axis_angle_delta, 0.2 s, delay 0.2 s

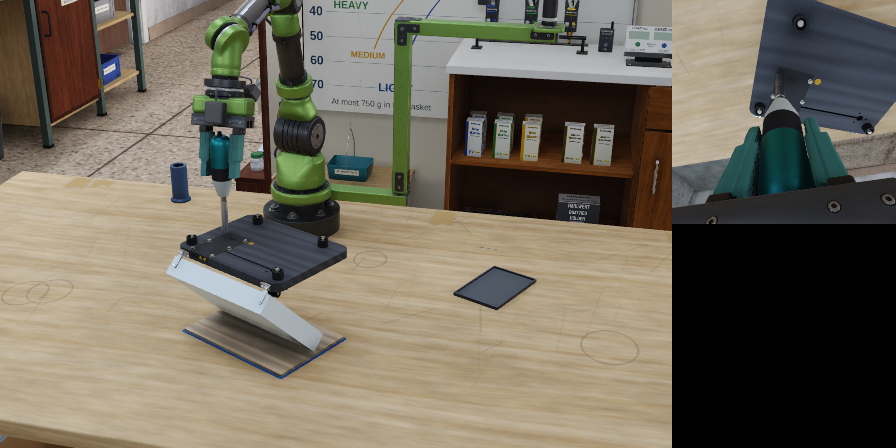R 440 -3 292, 28 -1 -96, 1 100 0, 39. Camera 1824 575 840, -88 -24 -40, -26 97 -1

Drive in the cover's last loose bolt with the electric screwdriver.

position: -0.1 0.1 -0.5; rotation: 0.40 0.91 0.07 0.3; gripper: 2.9
